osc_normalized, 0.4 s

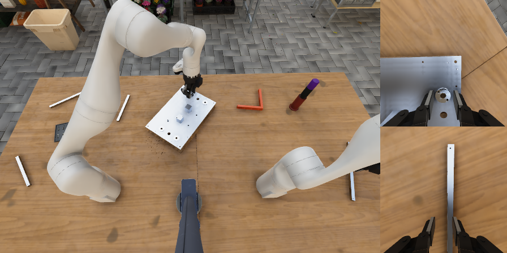R 121 -693 52, 0 0 -100, -36 -93 0, 32. L 520 -22 69, 0 0 -100, 79 -61 0, 36. Camera -94 -2 808, 49 -1 -87, -2 -100 0

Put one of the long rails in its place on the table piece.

[-0.107, -0.041, -0.112, 0.000, 0.000, 0.000, 0.25, 0.000, -0.001, 0.000, 0.000, 0.000, 0.000, 0.16]
